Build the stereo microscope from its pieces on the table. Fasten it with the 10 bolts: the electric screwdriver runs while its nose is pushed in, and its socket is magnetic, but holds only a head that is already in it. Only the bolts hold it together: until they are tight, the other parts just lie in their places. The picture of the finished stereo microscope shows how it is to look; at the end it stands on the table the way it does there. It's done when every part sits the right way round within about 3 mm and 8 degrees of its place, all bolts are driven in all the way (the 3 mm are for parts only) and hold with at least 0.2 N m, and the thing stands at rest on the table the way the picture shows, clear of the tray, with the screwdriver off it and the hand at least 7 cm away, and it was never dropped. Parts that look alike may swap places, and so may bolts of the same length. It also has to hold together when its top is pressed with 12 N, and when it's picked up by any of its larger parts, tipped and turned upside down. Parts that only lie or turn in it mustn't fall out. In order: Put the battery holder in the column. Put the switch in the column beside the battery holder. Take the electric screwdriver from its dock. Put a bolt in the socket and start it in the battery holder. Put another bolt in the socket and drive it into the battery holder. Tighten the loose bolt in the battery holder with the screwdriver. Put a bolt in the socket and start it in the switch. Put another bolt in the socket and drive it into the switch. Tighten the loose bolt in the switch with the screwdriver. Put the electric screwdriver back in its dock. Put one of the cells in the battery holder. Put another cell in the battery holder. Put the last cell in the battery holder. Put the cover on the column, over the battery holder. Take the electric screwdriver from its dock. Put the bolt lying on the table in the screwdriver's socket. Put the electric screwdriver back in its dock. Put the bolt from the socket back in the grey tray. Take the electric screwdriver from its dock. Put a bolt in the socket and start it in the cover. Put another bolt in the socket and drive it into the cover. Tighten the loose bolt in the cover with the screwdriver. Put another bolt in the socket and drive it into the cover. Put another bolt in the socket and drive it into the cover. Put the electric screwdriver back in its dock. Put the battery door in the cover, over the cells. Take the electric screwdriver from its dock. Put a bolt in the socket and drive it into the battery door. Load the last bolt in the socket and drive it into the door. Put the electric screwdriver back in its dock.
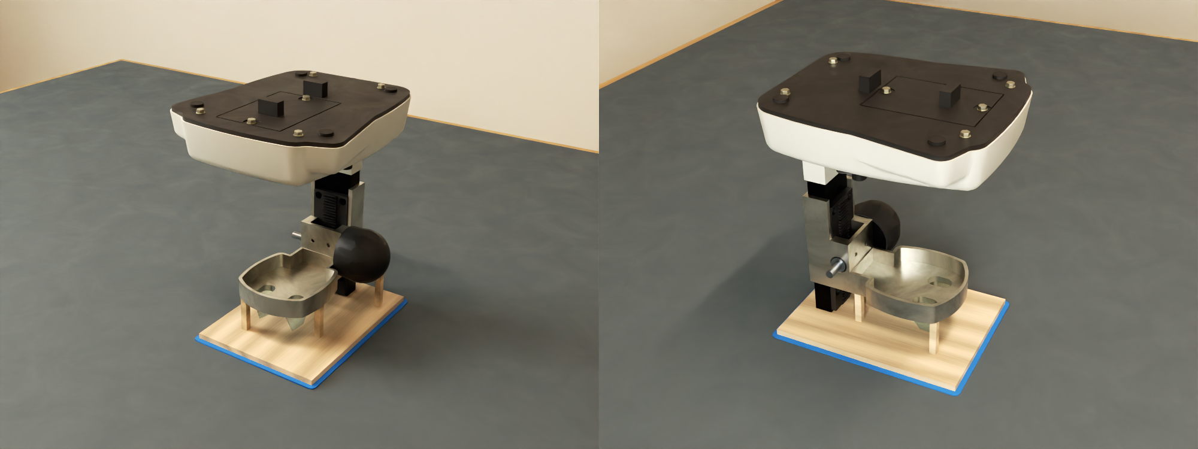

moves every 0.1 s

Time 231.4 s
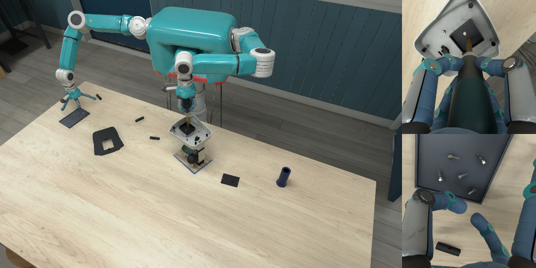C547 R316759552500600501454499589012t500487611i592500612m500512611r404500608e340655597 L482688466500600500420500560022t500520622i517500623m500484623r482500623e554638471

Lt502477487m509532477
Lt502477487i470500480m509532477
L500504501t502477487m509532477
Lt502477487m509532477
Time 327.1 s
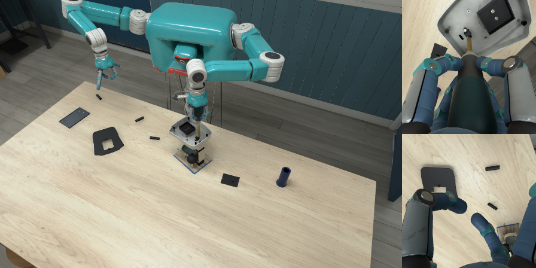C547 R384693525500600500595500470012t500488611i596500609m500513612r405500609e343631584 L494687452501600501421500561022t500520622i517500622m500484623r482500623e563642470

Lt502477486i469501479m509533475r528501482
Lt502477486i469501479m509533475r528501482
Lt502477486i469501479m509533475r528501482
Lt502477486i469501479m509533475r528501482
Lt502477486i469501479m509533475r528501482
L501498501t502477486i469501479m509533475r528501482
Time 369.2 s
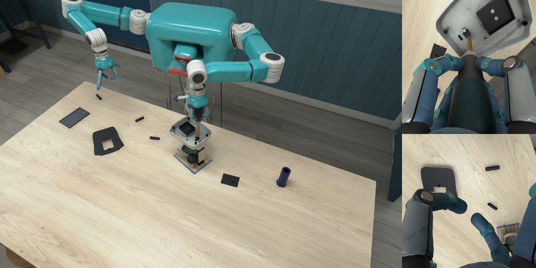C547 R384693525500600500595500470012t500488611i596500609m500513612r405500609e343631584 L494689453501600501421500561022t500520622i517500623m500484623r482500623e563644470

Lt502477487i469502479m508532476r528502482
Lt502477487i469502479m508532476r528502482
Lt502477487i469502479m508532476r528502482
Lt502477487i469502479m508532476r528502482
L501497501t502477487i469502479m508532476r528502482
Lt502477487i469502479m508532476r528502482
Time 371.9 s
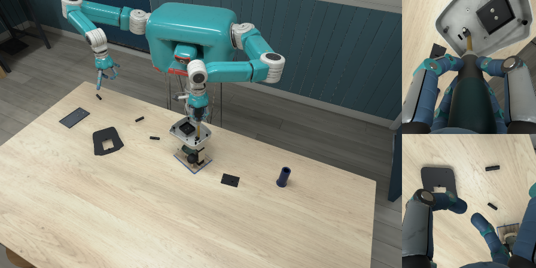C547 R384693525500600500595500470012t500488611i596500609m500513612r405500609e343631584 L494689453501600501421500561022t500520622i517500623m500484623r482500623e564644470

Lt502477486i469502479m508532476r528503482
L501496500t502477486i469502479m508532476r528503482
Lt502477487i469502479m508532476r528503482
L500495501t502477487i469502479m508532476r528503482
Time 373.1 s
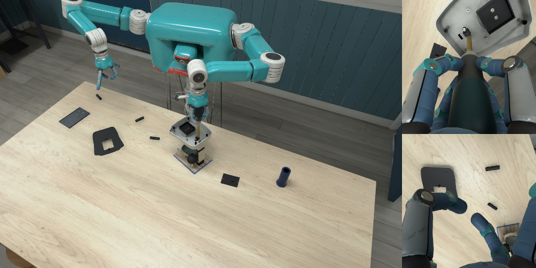C547 R384693525500600500595500470012t500488611i596500609m500513612r405500609e343631584 L494688453501600501421500561022t500520622i517500623m500484623r482500623e564643470

L500500501t502477486i469502479m508532476r528503482
L501500501t502477486i469502479m508532476r528503482
L500498501t502477487i469502479m508532476r528503482
Lt502477486i469503479m508532476r528503482
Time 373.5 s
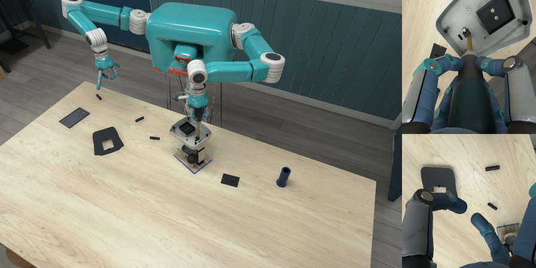C547 R384693525500600500595500470012t500488611i596500609m500513612r405500609e343631584 L494689453501600501421500561022t500520622i517500623m500484623r482500623e564644470

Lt502477487i469503479m508532476r528503482
L501498501t502477487i469503479m508532476r528503482
Lt502477487i469503479m508532476r528503482
Lt502477486i469503479m508532476r528503482
Lt502477486i469503479m508532476r528503482
Lt502477486i469503479m508532476r528503482
Lt502477487i469503479m508532476r528503482
L501497501t502477487i469503479m508532476r528503482
L500496501t502477486i469503479m508532476r528503482
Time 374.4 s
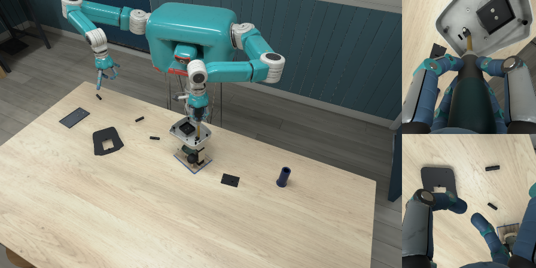C547 R384693525500600500595500470012t500488611i596500609m500513612r405500609e343631584 L494689453501600501421500561022t500520622i517500623m500484623r482500623e564644470

L500495501t502477486i469503479m508532476r528503482
L500495502t502477487i469503479m509532476r528503482
Lt502477487i469503479m509532476r528503482
Lt502477487i469503479m509532476r528503482
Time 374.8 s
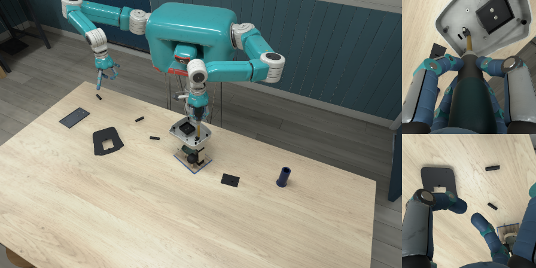C547 R384693525500600500595500470012t500488611i596500609m500513612r405500609e343631584 L494688453501600501421500561022t500520622i517500623m500484623r482500623e564643470

Lt502477486i469503479m509532476r528503482
Lt502477486i469503479m509532476r528503482
Lt502477486i469503479m509532476r528503482
Lt502477486i469503479m509532476r528503482
L501498501t502477486i469503479m509532476r528503482
L501499500t502477486i469503479m509532476r528503482
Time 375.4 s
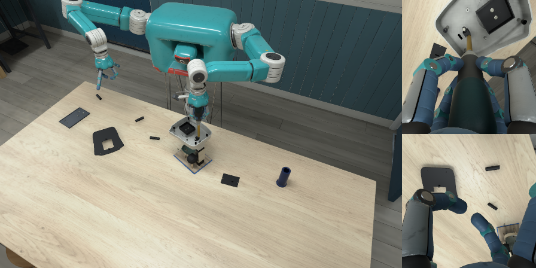C547 R384693525500600500595500470012t500488611i596500609m500513612r405500609e343631584 L494688453501600501421500561022t500520622i517500623m500484623r482500623e564643470

L501500500t502477487i469503479m509532476r528503482
L500500501t502477487i469503479m509532476r528503482
Lt502477487i469503479m509532476r528503482
L500498501t502477486i469503479m509532476r528503482
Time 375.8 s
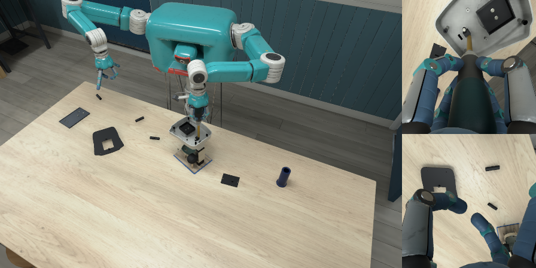C547 R384693525500600500595500470012t500488611i596500609m500513612r405500609e343631584 L494689453501600501421500561022t500520622i517500623m500484623r482500623e564644470

Lt502477486i469503479m509532476r528503482
Lt502477486i469503479m509532476r528503482
Lt502477487i469503479m509532476r528503482
Lt502477487i469503479m509532476r528503482
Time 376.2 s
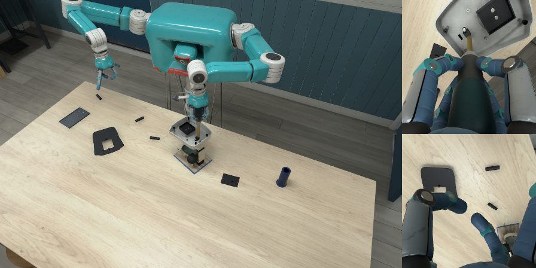C547 R384693525500600500595500470012t500488611i596500609m500513612r405500609e343631584 L494689453501600501421500561022t500520622i517500623m500484623r482500623e564644470

Lt502477486i469503479m509532476r528503482
Lt502477486i469503479m509532476r528503482
Lt502477486i469503479m509532476r528503482
Lt502477487i469503479m509532476r528503482
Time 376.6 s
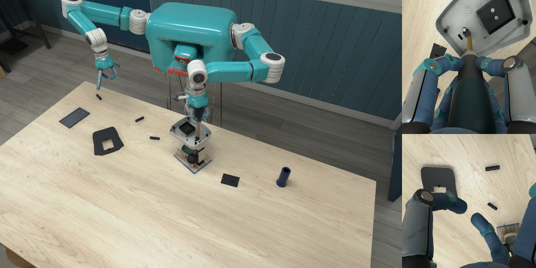C547 R384693525500600500595500470012t500488611i596500609m500513612r405500609e343631584 L494689453501600501421500561022t500520622i517500623m500484623r482500623e564644470

L500497501t502477487i469503479m509532476r528503482
L500496501t502477486i469503479m509532476r528503482
L501495501t502477486i469503479m509532476r528503482
Lt502477487i469503479m509532476r528503482
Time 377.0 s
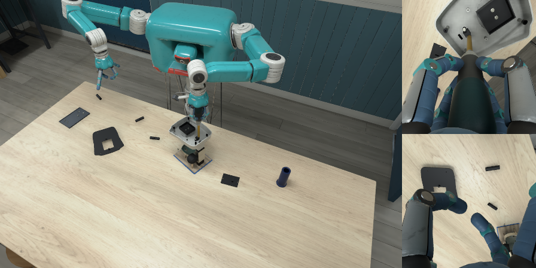C547 R384693525500600500595500470012t500488611i596500609m500513612r405500609e343631584 L494688453501600501421500561022t500520622i517500623m500484623r482500623e564643470

Lt502477487i469503479m509532476r528503482
Lt502477487i469503479m509532476r528503482
Lt502477486i469503479m509532476r528503482
Lt502477486i469503479m509532476r528503482
Lt502477486i469503479m509532476r528503482
Lt502477487i469503479m509532476r528503482
L500499501t502477487i469503479m509532476r528503482
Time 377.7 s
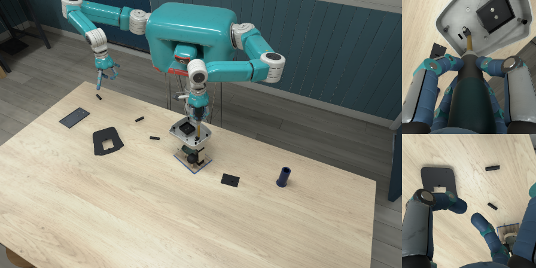C547 R384693525500600500595500470012t500488611i596500609m500513612r405500609e343631584 L494688453501600501421500561022t500520622i517500623m500484623r482500623e564643470

Lt502477487i469503479m509532476r528503482
L500500502t502477486i469503479m509532476r528503482
L500500502t502477486i469503479m509532476r528503482
L500498501t502477486i469503479m509532476r528503482
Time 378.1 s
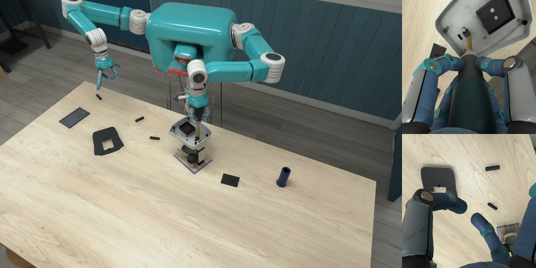C547 R384693525500600500595500470012t500488611i596500609m500513612r405500609e343631584 L494689453501600501421500561022t500520622i517500622m500484623r482500623e564644470

Lt502477486i469503479m509532476r528503482
Lt502477486i469503479m509532476r528503482
Lt502477486i469503479m509532476r528503482
Lt502477486i469503479m509532476r528503482
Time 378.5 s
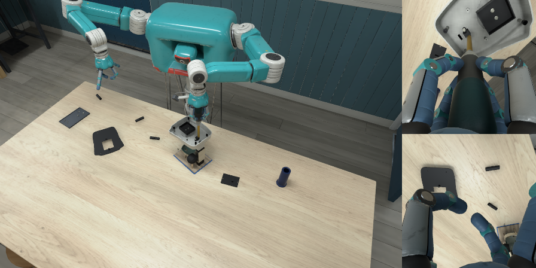C547 R384693525500600500595500470012t500488611i596500609m500513612r405500609e343631584 L494689453501600501421500561022t500520622i517500623m500484623r482500623e564644470

Lt502477486i469503479m509532476r528503482
Lt502477486i469503479m509532476r528503482
Lt502477486i469503479m509532476r528503482
Lt502477486i469503479m509532476r528503482
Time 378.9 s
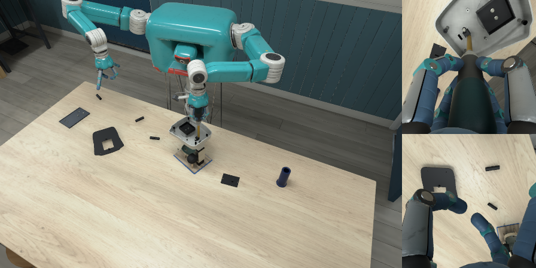C547 R384693525500600500595500470012t500488611i596500609m500513612r405500609e343631584 L494689453501600501421500561022t500520622i517500622m500484623r482500623e564644470

L501497501t502477486i469503479m509532476r528503482
L501496501t502477486i469503479m509532476r528503482
Lt502477486i469503479m509532476r528503482
L501495500t502477487i469503479m509532476r528503482
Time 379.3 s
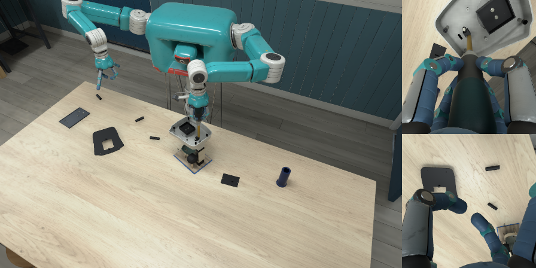C547 R384693525500600500595500470012t500488611i596500609m500513612r405500609e343631584 L494689453501600501421500561022t500520622i517500623m500484623r482500623e564644470

Lt502477487i469503479m509532477r528503482
Lt502477487i469503479m509532477r528503482
Lt502477486i469503479m509532476r528503482
Lt502477487i469503479m509532476r528503482
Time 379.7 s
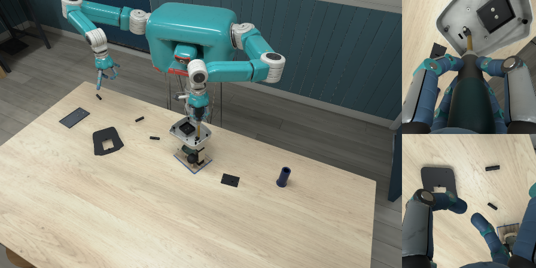C547 R384693525500600500595500470012t500488611i596500609m500513612r405500609e343631584 L494688453501600501421500561022t500520622i517500623m500484623r482500623e564643470

Lt502477487i469503479m509532476r528503482
Lt502477487i469503479m509532476r528503482
L501498501t502477487i469503479m509532476r528503482
L501499501t502477487i469503479m509532476r528503482
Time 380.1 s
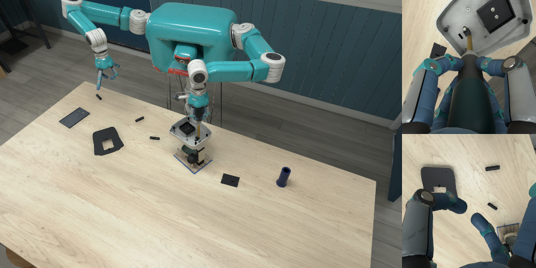C547 R384693525500600500595500470012t500488611i596500609m500513612r405500609e343631584 L495688453501600501421500561022t500520622i517500623m500484623r482500623e564643470

L501500501t502477487i469503479m509532476r528503482
L500500502t502477487i469503479m509532476r528503482
L500500501t502477487i469503479m509532476r528503482
L500498501t502477487i469503479m509532476r528503482
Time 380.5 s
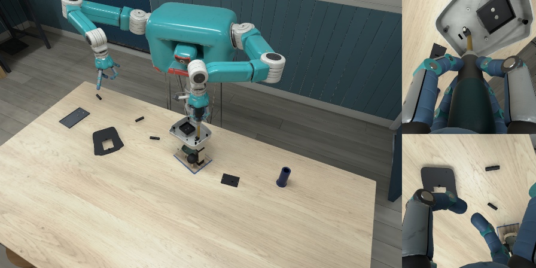C547 R384693526500600500595500470012t500488611i596500609m500513612r405500609e343631584 L495689453501600501421500561022t500520622i517500622m500484623r482500623e564644470

Lt502477487i469503479m509532476r528503482
Lt502477487i469503479m509532476r528503482
Lt502477487i469503479m509532476r528503482
Lt502477487i469503479m509532476r528503482
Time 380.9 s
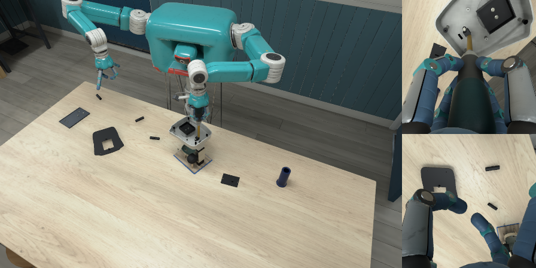C547 R384693525500600500595500470012t500488611i596500609m500513612r405500609e343631584 L495689453501600501421500561022t500520622i517500623m500484623r482500623e564644470

Lt502477487i469503479m509532476r528503482
Lt502477487i469503479m509532476r528503482
Lt502477487i469503479m509532476r528503482
Lt502477487i469503479m509532476r528503482
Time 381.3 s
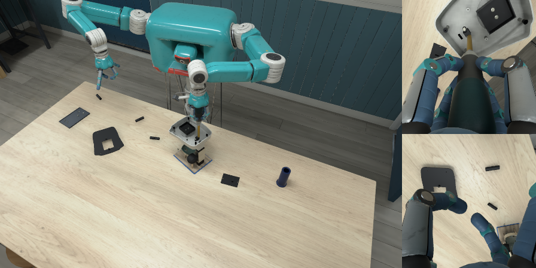C547 R384693525500600500595500470012t500488611i596500609m500513612r405500609e343631584 L494689453501600501421500561022t500520622i517500623m500484623r482500623e564644470

L501497501t502477487i469503479m509532476r528503482
L500496501t502477487i469503479m509532476r528503482
L500496502t502477487i469503479m509532476r528503482
Lt502477487i469503479m509532476r528503482
Lt502477486i469503479m509532476r528503482
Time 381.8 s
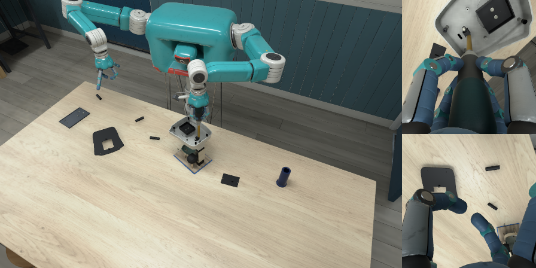C547 R384693525500600500595500470012t500488611i596500609m500513612r405500609e343631584 L494689453501600501421500561022t500520622i517500623m500484623r482500623e564644470

L500496501t502477486i469503479m509532476r528503482
Lt502477486i469503479m509532476r528503482
Lt502477486i469503479m509532476r528503482
Lt502477486i469503479m509532476r528503482
Lt502477486i469503479m509532476r528503482
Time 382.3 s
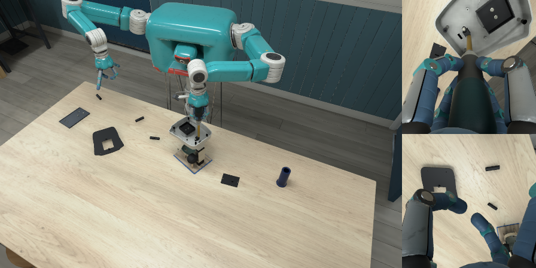C547 R384693525500600500595500470012t500488611i596500609m500513612r405500609e343631584 L494688453501600501421500561022t500520622i517500623m500484623r482500623e564643470

L501499501t502477486i469503479m509532476r528503482
Lt502477486i469503479m509532476r528503482
L500500501t502477487i469503479m509532476r528503482
L500500501t502477487i469503479m509532476r528503482
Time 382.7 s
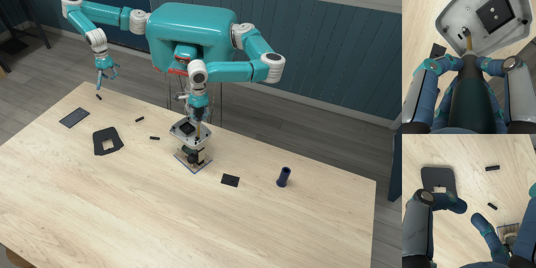C547 R384693525500600500595500470012t500488611i596500609m500513612r405500609e343631584 L494689453501600501421500561022t500520622i517500622m500484623r482500623e564644470

L500498501t502477487i469503479m509532476r528503482
Lt502477487i469503479m509532476r528503482
Lt502477487i469503479m509532476r528503482
Lt502477487i469503479m509532476r528503482
Lt502477487i469503479m509532476r528503482
